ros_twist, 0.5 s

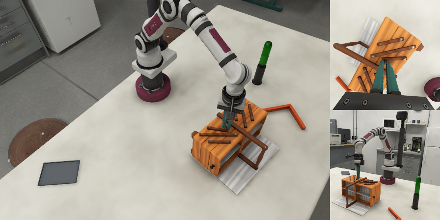R 442 -89 174, 0 0 -100, -95 -32 0, 6. Camera 645 -603 921, -44 45 -78, 77 64 -6

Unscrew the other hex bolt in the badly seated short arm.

twist: {linear: {x: 0.001, y: 0.000, z: 0.000}, angular: {x: 0.00, y: 0.01, z: 0.58}}
gripper: {position: 0.004}
